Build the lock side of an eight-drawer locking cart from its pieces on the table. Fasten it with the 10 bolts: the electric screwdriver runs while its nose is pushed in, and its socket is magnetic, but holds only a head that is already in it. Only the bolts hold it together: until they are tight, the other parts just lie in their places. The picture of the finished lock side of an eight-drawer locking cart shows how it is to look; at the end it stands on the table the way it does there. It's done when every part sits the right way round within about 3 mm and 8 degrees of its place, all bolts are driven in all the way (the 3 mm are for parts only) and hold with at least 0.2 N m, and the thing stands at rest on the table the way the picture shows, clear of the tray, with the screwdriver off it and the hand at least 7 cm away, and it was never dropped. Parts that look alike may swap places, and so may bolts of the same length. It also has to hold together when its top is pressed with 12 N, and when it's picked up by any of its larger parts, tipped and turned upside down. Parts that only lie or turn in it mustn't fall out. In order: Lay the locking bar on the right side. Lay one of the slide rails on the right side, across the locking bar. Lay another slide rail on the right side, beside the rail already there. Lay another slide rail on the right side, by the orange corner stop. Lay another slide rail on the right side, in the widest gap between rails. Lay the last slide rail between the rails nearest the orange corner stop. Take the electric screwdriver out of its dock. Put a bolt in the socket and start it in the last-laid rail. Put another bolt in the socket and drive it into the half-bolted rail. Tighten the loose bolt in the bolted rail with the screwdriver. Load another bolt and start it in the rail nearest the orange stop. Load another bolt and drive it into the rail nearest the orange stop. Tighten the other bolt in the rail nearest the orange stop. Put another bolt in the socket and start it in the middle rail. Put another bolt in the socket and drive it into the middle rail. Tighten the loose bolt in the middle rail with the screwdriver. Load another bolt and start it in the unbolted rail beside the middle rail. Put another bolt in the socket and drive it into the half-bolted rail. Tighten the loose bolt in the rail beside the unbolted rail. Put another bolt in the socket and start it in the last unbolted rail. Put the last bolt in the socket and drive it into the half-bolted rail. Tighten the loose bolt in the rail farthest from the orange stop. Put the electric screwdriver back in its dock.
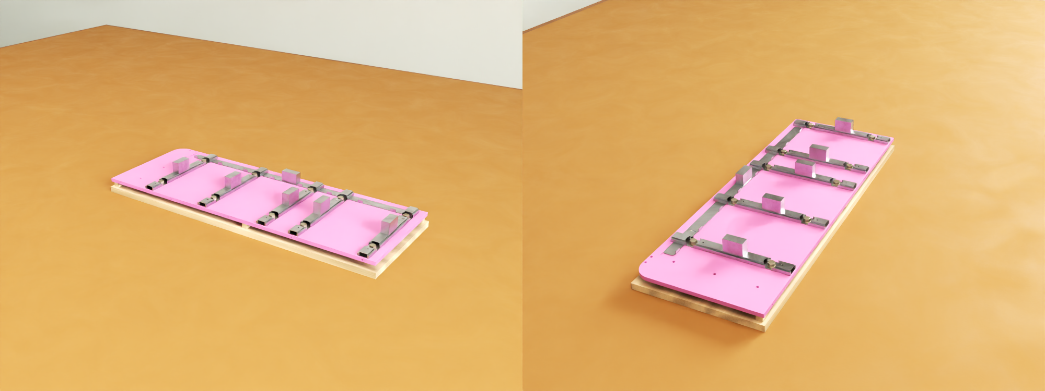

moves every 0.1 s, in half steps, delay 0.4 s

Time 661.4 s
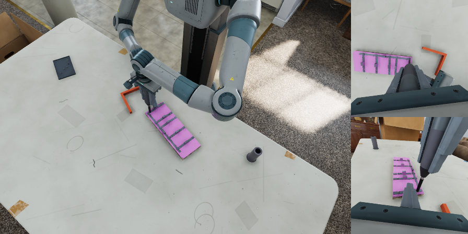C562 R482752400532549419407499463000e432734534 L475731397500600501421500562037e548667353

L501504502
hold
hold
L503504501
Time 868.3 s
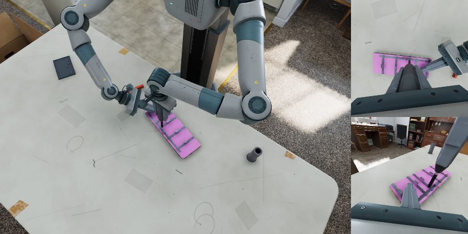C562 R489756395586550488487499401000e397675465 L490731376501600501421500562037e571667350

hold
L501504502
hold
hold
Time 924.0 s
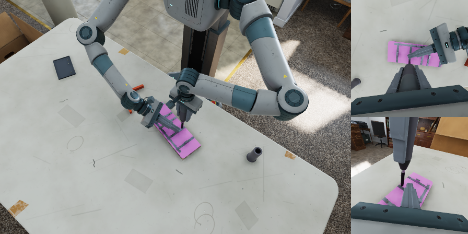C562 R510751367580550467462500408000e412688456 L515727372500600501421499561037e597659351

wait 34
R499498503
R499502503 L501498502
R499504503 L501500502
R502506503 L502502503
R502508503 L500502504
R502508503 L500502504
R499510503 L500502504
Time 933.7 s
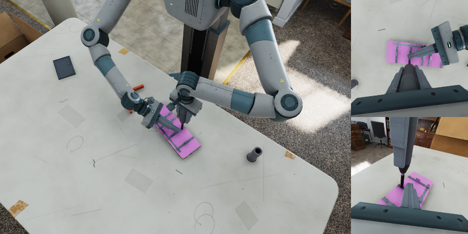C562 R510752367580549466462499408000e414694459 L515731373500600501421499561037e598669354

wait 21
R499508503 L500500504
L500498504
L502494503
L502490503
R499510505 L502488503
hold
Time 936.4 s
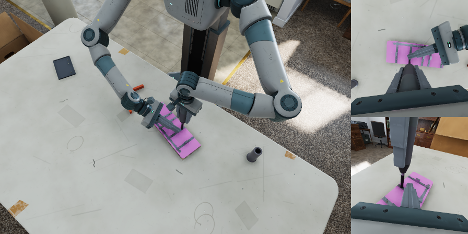C562 R510752367580549466462499408000e414694459 L515731373500600501421499561037e598669354

L499486503
hold
hold
hold
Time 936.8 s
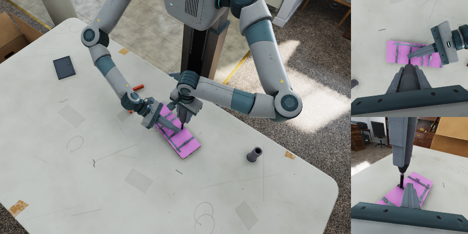C562 R510752367580549466461499408000e414694459 L516731373499600501421499561037e598669354

hold
hold
hold
hold
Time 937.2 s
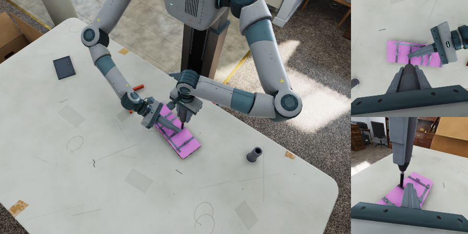C562 R510752367580549466461499408000e414694459 L516730373500600501421499562037e598669354

hold
hold
hold
hold
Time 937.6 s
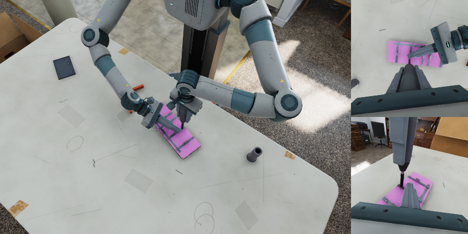C562 R510752367580549466461499408000e414694459 L516730373500600501421499562037e598669354

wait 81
R499508503 L501490502
R499506503 L501480502
R498498504 L501462502
R499480505 L498444501
R492468509504502502500 L498440501
R479460516512508500500 L499450503
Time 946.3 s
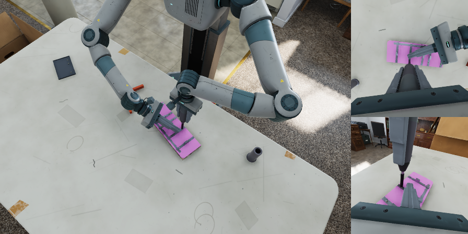C562 R510752367580549466461499408000e414694459 L516729373500600501421499562037e598668353

R460468530523516496500 L500468504
R435482547538526494500
R414492559550534490514
R396498567559542489507
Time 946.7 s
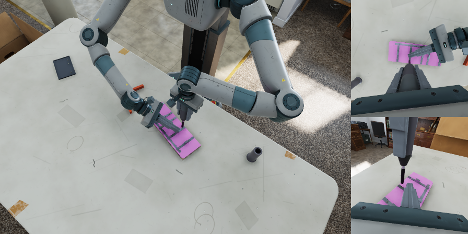C562 R509749368580550466460501408000e411690459 L515721372500600501421499561037e597665352

R387502572562546487500
R383502574565548488500 L499494503
R383502577565550488500e432418551
R383502577565552488500
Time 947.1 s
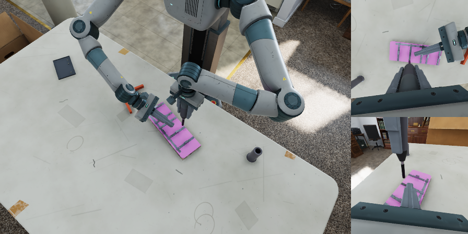C562 R499747374577554466449520417013e400680464 L516720373500600501421499561037e597664352

R384502579562554487500
R384500579560556488500
R383500581559556489500
R381500578558558488500
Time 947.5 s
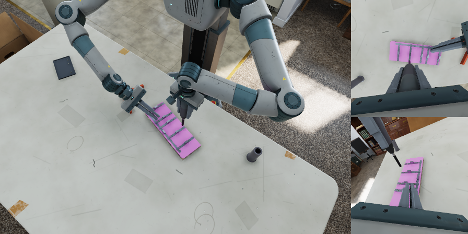C562 R481748386571561466432549446004e388666472 L516720373500600501421499561037e597664352

R380502576558560488500
R382504575556560489500e470432556
R383504577554562490500
R381502578552562491500
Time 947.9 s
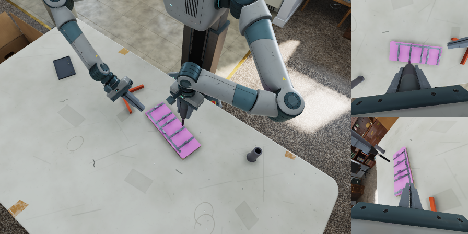C562 R460748399564569467425566494004e380654482 L516720373500600501421499561037e597664352

R382504580551564489500e478450566
R382504580550566490500e478468577 Le496502498
R382504580548568491500e478484589
R381504582548568491500e481494594
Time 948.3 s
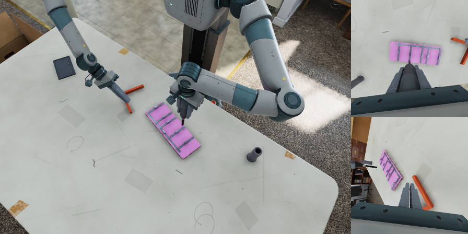C562 R443749410558574467434567534004e375643492 L515720373500600501421499561037e597664352

R381498578545568490500e482498598 Le495502496
R383498577542570489500e487504598
R383500577541572490500e491512597
R384504579541572490500e495520595 Le498496501
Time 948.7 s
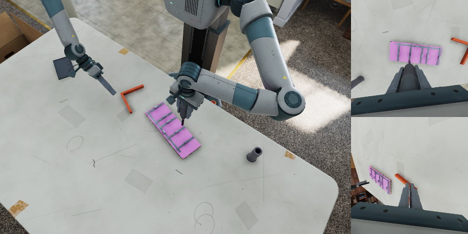C562 R422750424550581468461554575004e371638506 L515720373500600501421499561037e597664352

R383502577539574491500e498526593
R382500575537574492500e503526589 Le499490503
R384504579535576493500
R383502577533576493500e506514570
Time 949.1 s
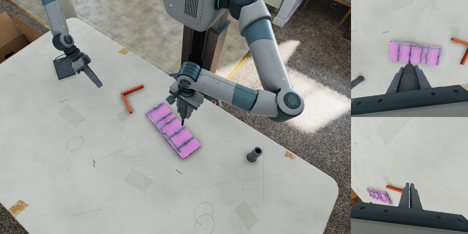C562 R403750436543585470498535594004e369640523 L515720373500600501421499562037e597665351

R386502575531574494500 Le498498501
R395500570528568493500e506504547
R411500558523558496500
R435510544517544497500
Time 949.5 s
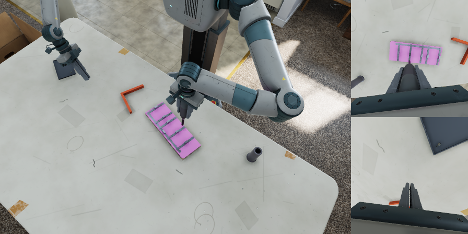C562 R386750446535589471533517593004e370642537 L515719373500600501421499561037e597664352

R458518527511528498500
R477522513
R491522505
hold
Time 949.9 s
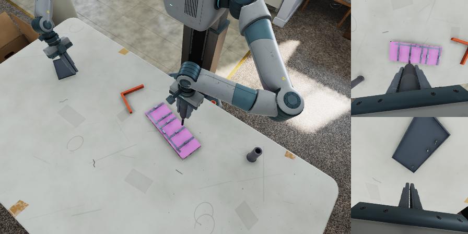C562 R368752457528592473567502574004e371642544 L515720373500600501421500561037e597665352

hold
hold
R503498501
hold
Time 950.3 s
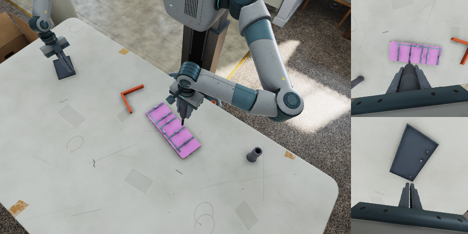C562 R365755459527593473572499570004e371644543 L515720373500600501421500561037e597664352

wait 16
R499500503 L494492501
R498504504498502501500 L481488499
R494510506498504501500e502518503 L458476499
R493516508 L436466498
R493520508500504500500 L413454497e402470478
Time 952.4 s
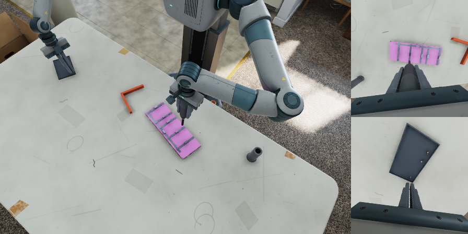C562 R365755459527593473572500570004e371644543 L515720373500600501421500561037e597664352

R495522507 L394446496e385460476
R498516504 L382442496e376436477
R499508503 L378438496e374434485
R501504502 L383440498
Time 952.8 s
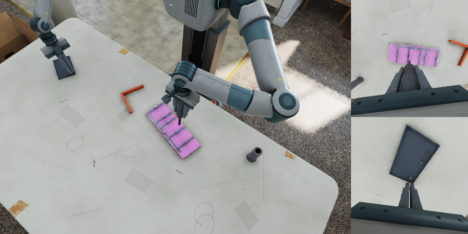C562 R364758460526593472573500569004e371646544 L506716372500600501421500562037e587663350

R503502501 L391444496
L413454497e411458505
R504500500 L434464497e436452505
L460476498
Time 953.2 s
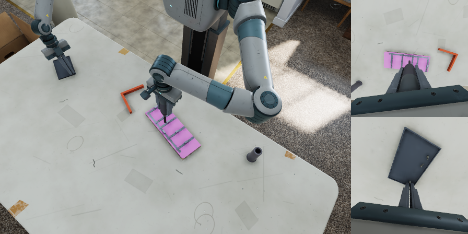C562 R363760460526593472573500568004e371648544 L487707371501600501421500562037e567653347

L479484500
R502500503
L498492501
R497498506
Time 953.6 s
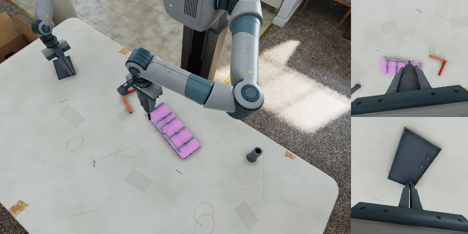C562 R363761460526593472573500568004e371648543 L475701371501600501421500561037e555647347

R494498510 L501496502
R490498515
R491498517
R491498517
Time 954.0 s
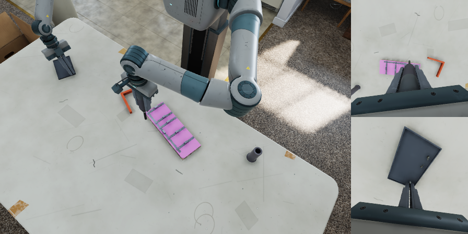C562 R363761460526592472573500568004e371648543 L473700371500600501421500561037e554646347

R492500514
hold
hold
R499500503505500504500
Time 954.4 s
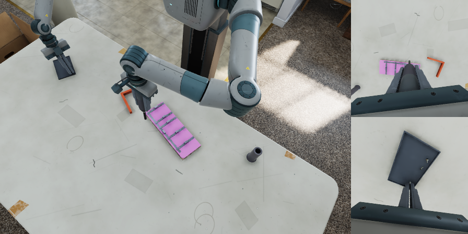C562 R362761462526592472573500568004e371648545 L473700371500600501421500561037e554646347

R499502503510500510500
R501504502521500520500e494492469
R503506501531500530500e493490451 Le497494499
R503508501539500535500e492494438
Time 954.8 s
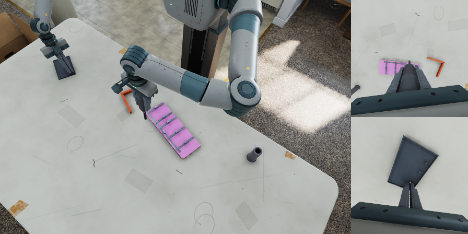C562 R361761463526592472573500568004e371648545 L473701371500600501421500561037e554646347

R502508499538500534500
R502506499528500525500e495504443
R501504497517500518500
hold
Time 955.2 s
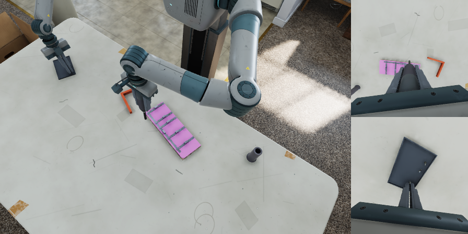C562 R361761463513598486573500568004e370646540 L473700371500600501421500562037e554645347

hold
hold
R503502498500500500495
hold
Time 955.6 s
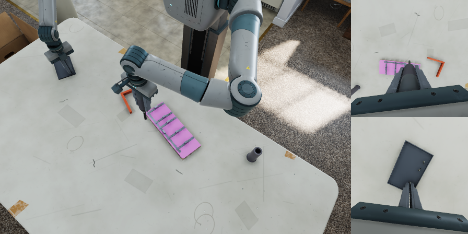C562 R360762463500600500573500568004e370646533 L473701371500600501421500562037e554645347

hold
hold
hold
hold
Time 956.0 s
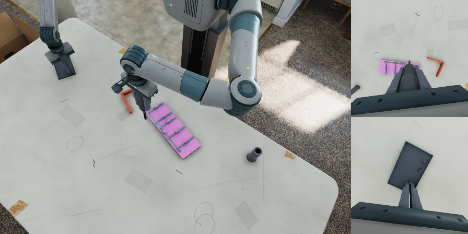C562 R360762463500600500573500568002e370646533 L473700371500600501421500562037e554645347

hold
hold
hold
hold
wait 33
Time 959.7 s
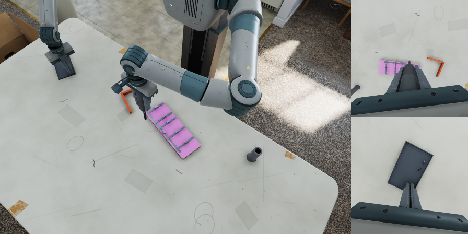C562 R360762463500600500573500568001e370646533 L473700371500600501421500561037e554645347

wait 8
R503490501
R502472499
R505444497497498499500
R511418491496494498500
R525422483494482494500
R540442473491466489500
R562466455487448485500
R579480441478432482500e498502480
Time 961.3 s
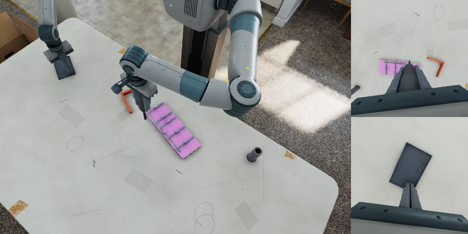C562 R361756462500600499573501569001e370643536 L473701371500600501421500561037e554645347

R593486428474422483500
R596486422468416484500
R596486419463414484500
R597486421460416486500
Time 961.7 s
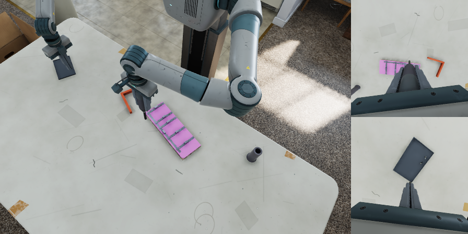C562 R368748457508599494554501584001e370641536 L473701371500600501421500561037e554645347

R598484422456416488500
R600484421454418492500
R601482423450420494500
R601482423447422496500e503538468
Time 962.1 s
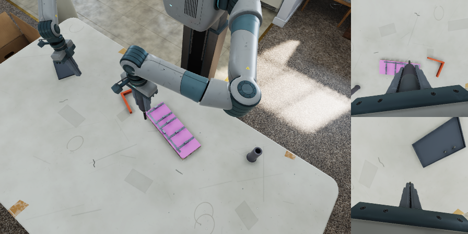C562 R385746442524595482506518598001e370644532 L473700371500600501421500562037e554645347

R601482423443424498500
R603480422443426501500
R600480421439428503500
R599478420436430505500
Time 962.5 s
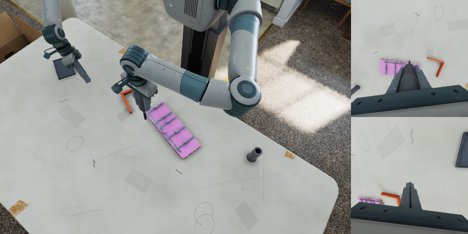C562 R399744432536589472469539587001e370649528 L473700371500600501421500562037e554645347

R596480422432434507500
R595480420432436509500
R596482422428440511500
R597482423426442512500
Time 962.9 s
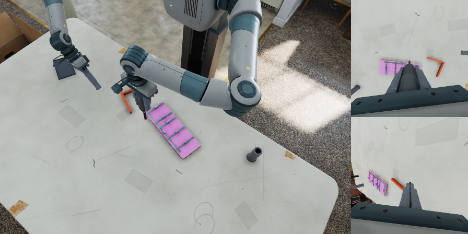C562 R415741419549579463440562551001e371657523 L473701371500600501421500561037e554645347

R596482426423446514500
R594480427421450515500e534588459
R593480425420452518500
R593480425419456519500
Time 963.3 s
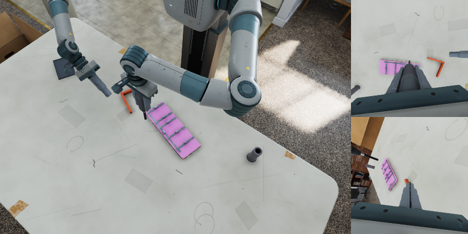C562 R430739406560565454427568501001e374669517 L473701371500600501421500561037e554645347

R593480425417460520500
R592480426415464521500
R589480430420470521500
R582482434428476519500
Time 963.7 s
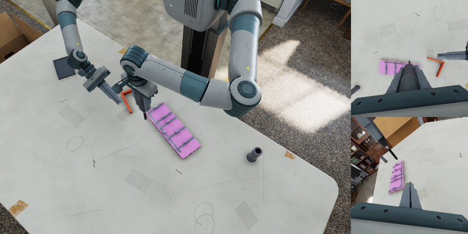C562 R444736394569550447428551454001e379683511 L473701371500600501421500561037e554645347

R576488440443484514500
R570498446460490511500
R562506455476494507500
R552510463
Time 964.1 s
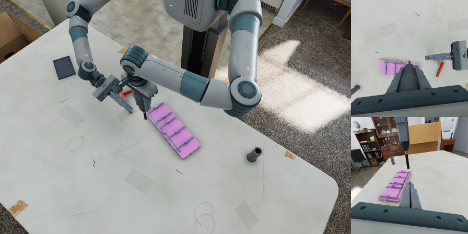C562 R458733382575533442435516426001e390699504 L473701371500600501421500561037e554645347

R538510474
R528506484
R517504493
R510502497
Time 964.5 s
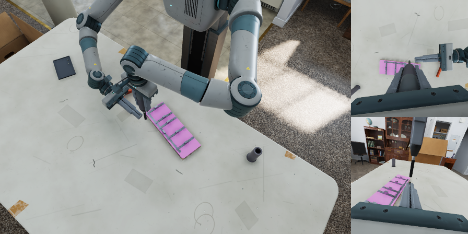C562 R469734374576526441439500421001e398707497 L473701371500600501421500562037e554645347

R506500499
hold
hold
hold
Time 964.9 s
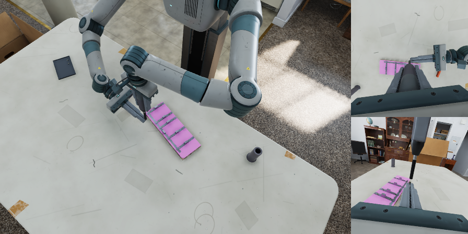C562 R472735372576526441439499421001e400708494 L473701371500600501421500562037e554645347

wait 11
L501496502
L501498502
L499502503
L500504504
L500506504
L502504503
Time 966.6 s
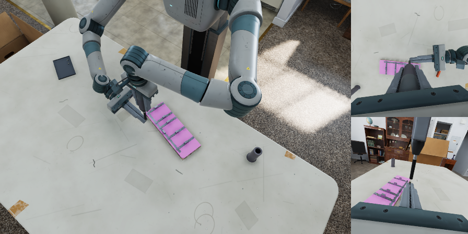C562 R472735371576526441439499421001e401708494 L473701371500600501421500562037e554645347

L502504503
L502504503
L500504504
L499504503
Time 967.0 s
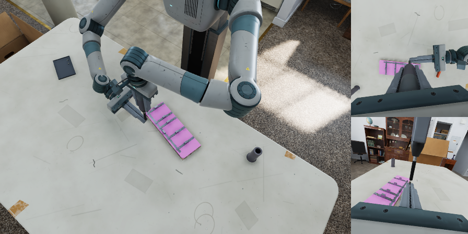C562 R472735371576526441439499421001e401708494 L473702371500600501421500562037e554646347

L499504503
R501496502 L499504503
hold
hold
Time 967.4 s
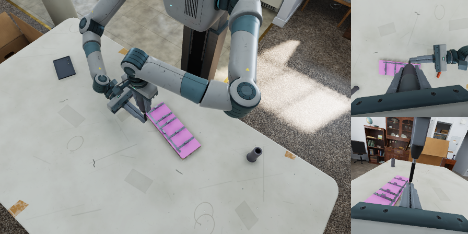C562 R472735371576526441439499421001e401708494 L473703371500600501421500561037e554647347

hold
L502500503
hold
hold
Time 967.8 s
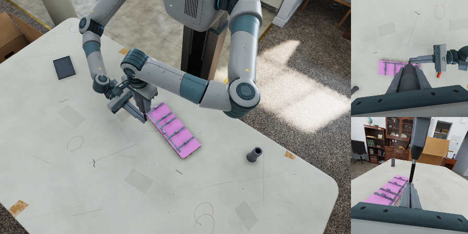C562 R472735371576526441439499421001e400708493 L473704371500600501421500561037e554647348

hold
hold
Le495522503
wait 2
R503496501495500496500
